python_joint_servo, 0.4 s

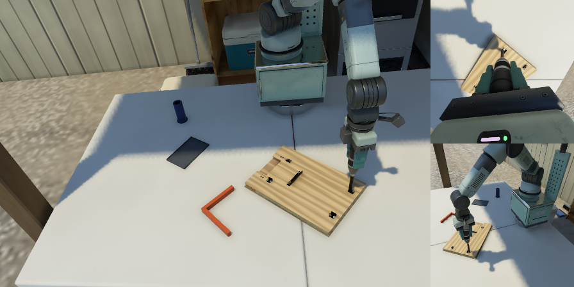R joints -31 48 -17 92 18 43 86, 503 153 919, 0 0 -100, 98 18 0, 36. Camera 1205 -51 1654, -72 -19 -67, -10 98 -16
arm.servo_j([-0.547, 0.844, -0.295, 1.599, 0.320, 0.746, 1.497])
arm.gripper.move(0.036)

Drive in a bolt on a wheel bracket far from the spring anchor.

arm.servo_j([-0.544, 0.854, -0.290, 1.599, 0.325, 0.739, 1.494])
arm.gripper.move(0.000)
